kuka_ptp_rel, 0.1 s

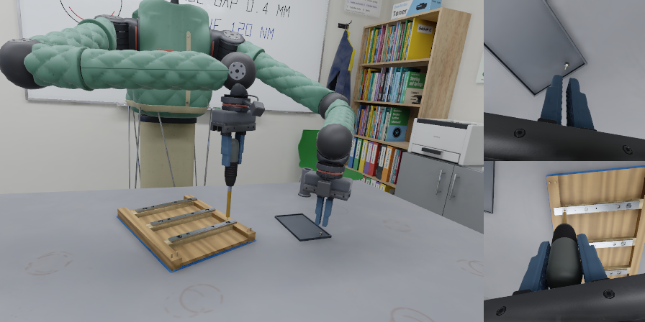R joints 73 20 -81 93 -107 93 41, 775 68 194, 0 0 -100, 50 -87 0, 31. L joints 57 43 -70 85 67 -82 -9, 852 299 49, 2 -3 -100, 74 67 -1, 7. Torso joints 755. Camera 1452 -152 362, -91 33 -23, 33 94 7

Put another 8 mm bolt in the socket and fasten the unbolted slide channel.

R: PTP_REL {A1 -0.10, A2 -0.03, A3 -0.07, A4 -0.11, A5 -0.11, A6 -0.13, A7 -0.07}
R: GRIP(0.0)
L: GRIP(8.6)
